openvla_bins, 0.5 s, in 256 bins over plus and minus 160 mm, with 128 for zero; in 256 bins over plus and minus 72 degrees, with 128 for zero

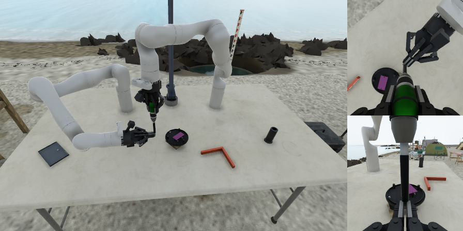R -120 99 867, 92 -7 38, 34 59 -73, 3. L -95 -35 772, -2 78 62, -87 -32 38, 30. Camera 741, 2 -78 -62

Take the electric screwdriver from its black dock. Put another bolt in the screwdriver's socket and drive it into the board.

128 128 128 128 128 128 53 128 127 127 128 128 128 1
